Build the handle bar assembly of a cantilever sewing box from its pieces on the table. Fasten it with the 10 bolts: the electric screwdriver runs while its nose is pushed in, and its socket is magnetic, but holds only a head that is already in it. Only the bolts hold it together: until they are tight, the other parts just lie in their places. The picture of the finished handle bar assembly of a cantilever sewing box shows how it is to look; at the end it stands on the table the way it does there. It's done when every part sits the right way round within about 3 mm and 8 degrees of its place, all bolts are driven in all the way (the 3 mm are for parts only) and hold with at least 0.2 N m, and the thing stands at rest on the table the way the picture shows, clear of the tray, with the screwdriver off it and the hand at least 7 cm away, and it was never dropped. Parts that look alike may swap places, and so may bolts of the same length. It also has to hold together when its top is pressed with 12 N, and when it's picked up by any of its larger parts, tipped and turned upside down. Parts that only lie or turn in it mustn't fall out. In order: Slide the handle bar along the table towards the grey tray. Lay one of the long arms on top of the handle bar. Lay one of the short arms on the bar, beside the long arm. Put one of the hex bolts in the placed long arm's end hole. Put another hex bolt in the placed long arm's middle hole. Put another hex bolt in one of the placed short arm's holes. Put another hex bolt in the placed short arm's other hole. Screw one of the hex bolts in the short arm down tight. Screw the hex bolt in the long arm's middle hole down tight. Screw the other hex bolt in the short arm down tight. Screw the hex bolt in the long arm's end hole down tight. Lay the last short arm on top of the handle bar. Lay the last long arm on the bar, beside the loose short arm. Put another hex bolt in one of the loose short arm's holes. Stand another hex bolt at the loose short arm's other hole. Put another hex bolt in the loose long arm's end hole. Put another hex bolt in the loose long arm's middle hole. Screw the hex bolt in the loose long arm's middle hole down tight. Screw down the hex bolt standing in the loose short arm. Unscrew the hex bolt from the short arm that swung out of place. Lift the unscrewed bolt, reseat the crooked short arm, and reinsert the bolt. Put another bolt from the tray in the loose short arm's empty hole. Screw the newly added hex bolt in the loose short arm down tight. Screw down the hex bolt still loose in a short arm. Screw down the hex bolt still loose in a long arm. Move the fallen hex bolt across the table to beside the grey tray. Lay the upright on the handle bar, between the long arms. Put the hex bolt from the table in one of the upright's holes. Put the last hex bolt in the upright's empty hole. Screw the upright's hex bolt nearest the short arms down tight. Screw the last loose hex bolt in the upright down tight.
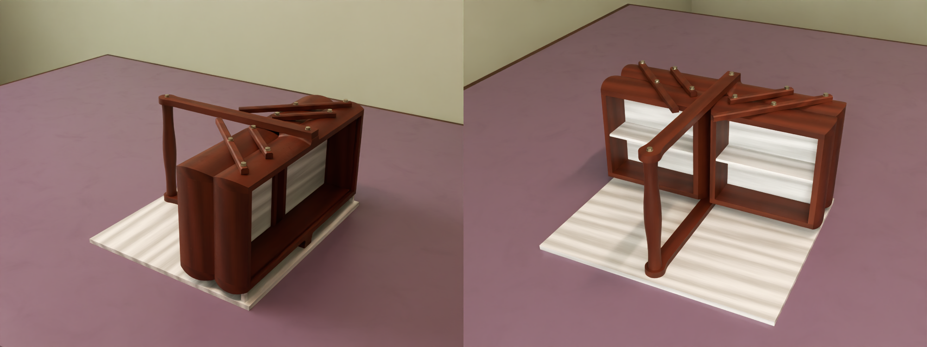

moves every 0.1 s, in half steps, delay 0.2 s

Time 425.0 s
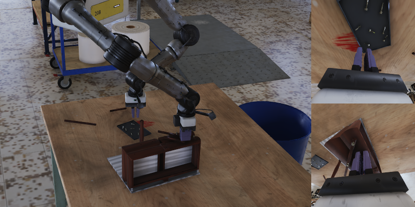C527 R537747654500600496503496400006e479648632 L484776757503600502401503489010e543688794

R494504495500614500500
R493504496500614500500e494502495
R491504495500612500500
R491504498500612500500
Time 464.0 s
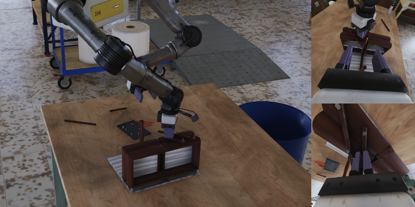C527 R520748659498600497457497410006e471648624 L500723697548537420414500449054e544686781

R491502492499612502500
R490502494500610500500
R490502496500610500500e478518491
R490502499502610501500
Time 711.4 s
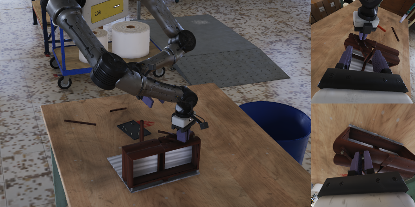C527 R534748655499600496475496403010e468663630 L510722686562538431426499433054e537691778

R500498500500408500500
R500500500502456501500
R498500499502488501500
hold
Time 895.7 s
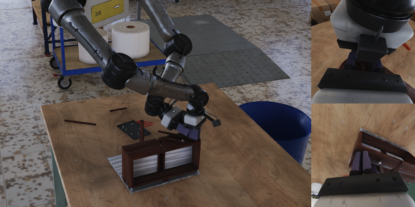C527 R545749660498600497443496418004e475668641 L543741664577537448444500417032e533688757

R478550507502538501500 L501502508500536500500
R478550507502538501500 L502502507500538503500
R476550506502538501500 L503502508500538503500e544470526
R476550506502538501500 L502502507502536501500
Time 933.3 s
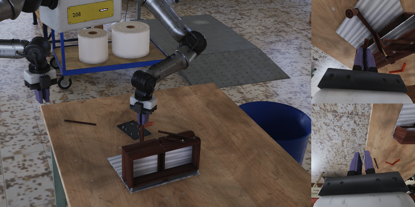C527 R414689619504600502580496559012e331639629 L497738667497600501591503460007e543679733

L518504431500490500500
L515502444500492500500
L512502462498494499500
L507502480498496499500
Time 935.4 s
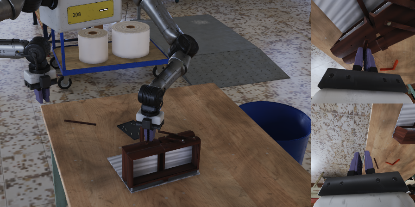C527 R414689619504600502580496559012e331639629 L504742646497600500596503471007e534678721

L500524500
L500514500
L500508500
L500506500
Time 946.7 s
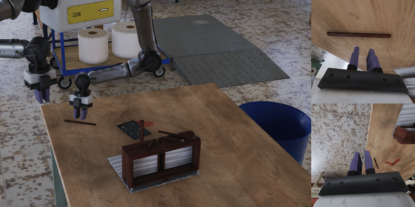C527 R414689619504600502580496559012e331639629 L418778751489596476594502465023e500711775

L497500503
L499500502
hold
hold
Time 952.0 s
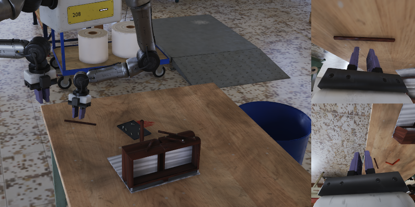C527 R414689619504600502580496559012e331639629 L417778752488597477592502461026e499711775

L495504506506552487500
L496506507506556487500e494500447
L498506506506558487500e491500462
L498506506506560487500e490500475
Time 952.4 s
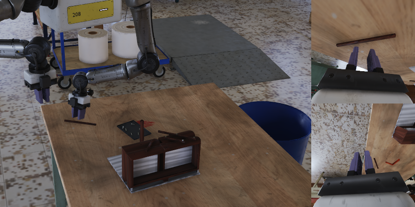C527 R414689619504600502580496559012e331639629 L416779753489598485573497431022e498711766

L496506510508560488500e488500487
L496506507506558490500e488502492
L495504506508558491500e489502498
L496504507508560491500e488502489
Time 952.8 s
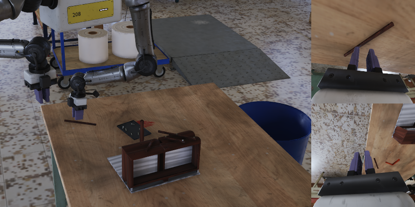C527 R414689619504600502580496559012e331639629 L415781755493599493540496408022e496711762

L498508506508560491500e487500491
L497512503507556492500e486500488
L498518506507542495500e486502501
L499528502504522498500
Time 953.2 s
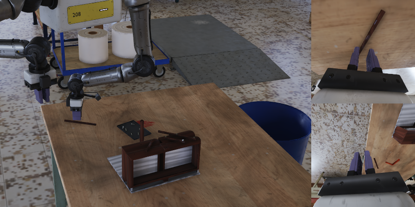C527 R414689619504600502580496559012e331639629 L414782756498600501497501400022e493712760

L499526502501508498500
L500516500
L499508502
R500500500 L502504501500498500478
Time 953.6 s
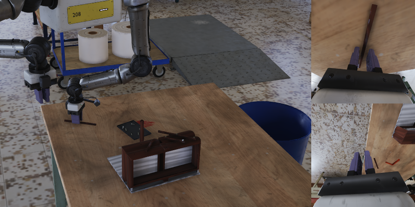C527 R414689619504600502580496559012e331639629 L414787757500600503481503402022e491712761

L500500500
hold
hold
hold
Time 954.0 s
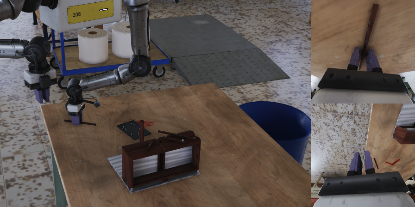C527 R414689619504600502580496559012e331639629 L414788757500600503482503402019e490712761

hold
hold
hold
hold
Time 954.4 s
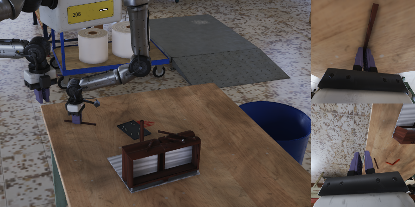C527 R414689619504600502580496559012e331639629 L414788757500600503482503402007e490712761

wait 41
R503502503500500500521 L500496500
R513504509503500497500 L500486500
R525510520502500494500 L503472497
R545518537504500490500 L505452494502498501500
R563526550506500487500 L509440487503490505500
R574530558509502484500 L522440472508476512500
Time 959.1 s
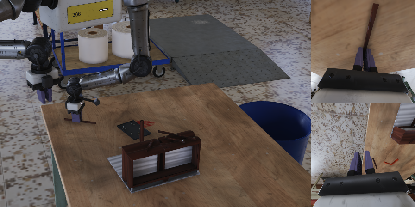C527 R419691623508600504580491559024e334642628 L414782757499600504482504402007e493712761

R577530560507502483500 L538446456511464518500
R578530563507500483500 L547448443514456520500
R575530563510500482500 L551450439516452525500
R571526565512500484500e551550500 L554450436516450525500
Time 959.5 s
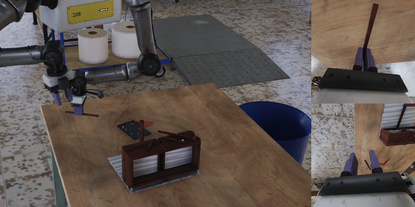C527 R436697636520597509579478558033e345655626 L421769748486599509506510401007e507709762

R568520568512500484500 L553448434516450525500
R564514572512500484500 L551448433516450525500
R560510580513500485500 L550448435516450525500
R561506585513498485500 L550448435516450525500
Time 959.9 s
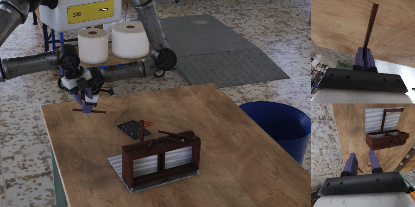C527 R449701649531594516576466556033e356666627 L431759735467594512534524409007e521704766

R559504587515498483500 L550450432516450525500
R553502582513498485500 L551450430514450526500
R546502572513498488500 L551450430514450526500
R539502558512498489500 L551448430516450525500
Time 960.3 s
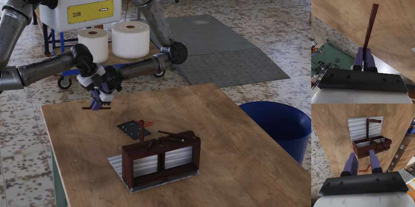C527 R464702669542587527570450552033e368678631 L444746718445583505561544435007e531699769

R530502542508498491500 L549446429516450525500
R520500526504500495500 L551444430516450525500
R511500515503500497500 L551444433514450523500
R505500507 L552446432514450523500
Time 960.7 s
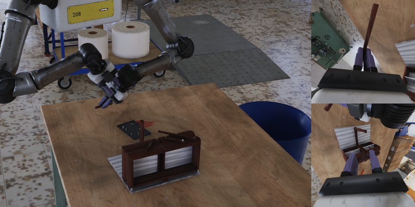C527 R471702679547582533566443549033e375684635 L456735703431572490570563467007e537695772

L551446430516452525500e516488500
L552446426516452525500
L554446427514452523500
L551450436514454523500
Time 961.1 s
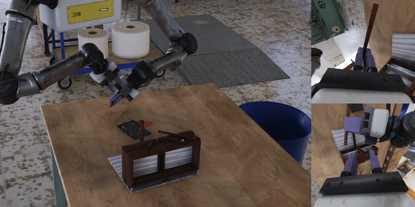C527 R471702680547582533565442549033e375684636 L466724690426563474565576496007e540692772

L547456443511458521500
L540464455510464516500
L530472465508474512500
L520482477506482508500
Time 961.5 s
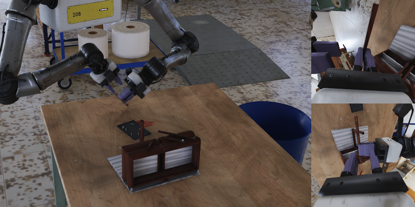C527 R471702680547582533565442549033e375684636 L478714676429554456549584524007e541692772

L512488486502490504500
hold
hold
L500500500500500500500
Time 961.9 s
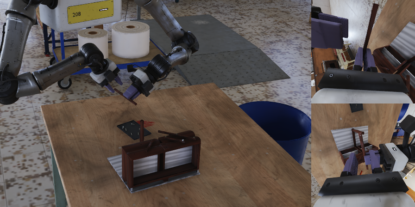C527 R471702680547582533565442549033e375684636 L482711672431552449541585532007e541692771

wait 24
R502502501
R505508504
R510518506
R515526510
R515530513
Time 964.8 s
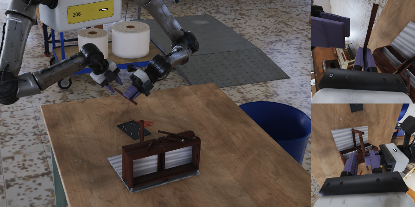C527 R472704680547582533565442549033e376685637 L482711672431552449541585532007e541692771

R514528512e511510509
R511522509
R508512507
R505506504
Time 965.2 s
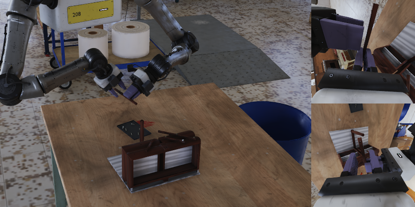C527 R475710683547582533565442549033e378688639 L482711672431552449541585532007e541692771

R503504503
hold
R500500500
R498498499500500500467
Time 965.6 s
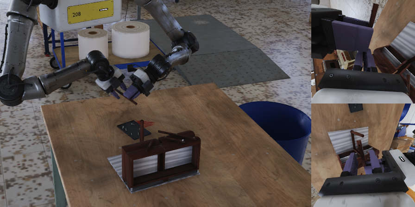C527 R476711684547582533565442549033e379689639 L482710672431552449541585532007e541692771

hold
R500500500
hold
hold
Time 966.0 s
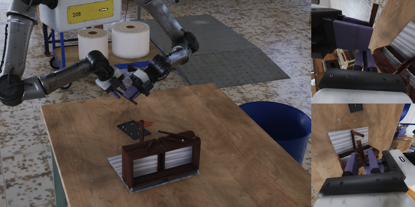C527 R476711684547582533565442549014e379688639 L482711672431552449541585532007e541692771

hold
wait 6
L498500499500500500524
hold
hold
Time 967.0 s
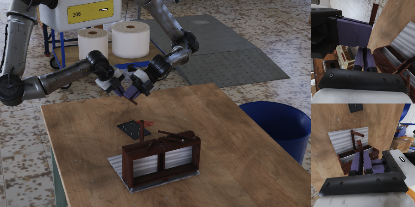C527 R476711684547582533565442549007e379688639 L482710672431552449541585532007e541692771

hold
hold
hold
hold
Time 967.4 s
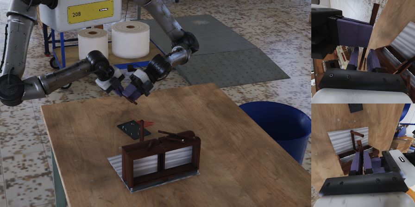C527 R476711684547582533565442549007e379688639 L481710672431552449541585532031e541692771

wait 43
L506498502
L515490508
L527480518
R501502498498498499500 L540470530
R506510490493482499500 L539480540500506494479
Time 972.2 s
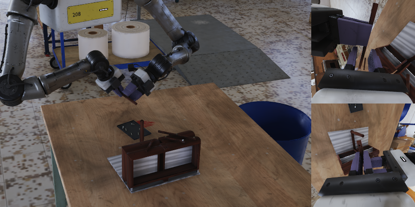C527 R476711684547582533565442549007e379688639 L484708674431552449541585532031e543690773

R511522475487460499500 L524508545499516486500
R516528464483446498500 L505542549497528476500
R516528461481442497500 L486570555495536466500
R517528462481442497500 L477586562495542461500
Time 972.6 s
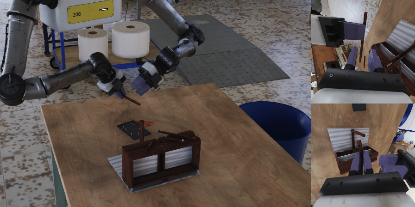C527 R478714681541584537553445565007e383684635 L490708682432557454550582528031e548684780

R516528461481442497500 L474590563496544459500
R516528461480442496500 L478586561496546459500
R516528461480442496500 L480580562495546461500
R516528461480442498500 L481576566495548461500
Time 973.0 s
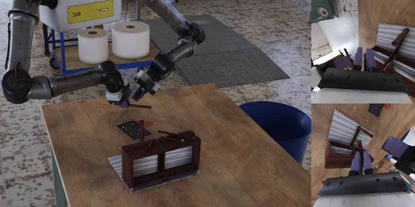C527 R481721673526588539518455588007e391678629 L485726695439574472577564504009e547685781

R516526461480442498500 L486572570493550462500
R516526461481442497500 L490566571495550463500
R517528459481442497500 L496562574496552465500
R517528459479442497500 L499556574497554468500
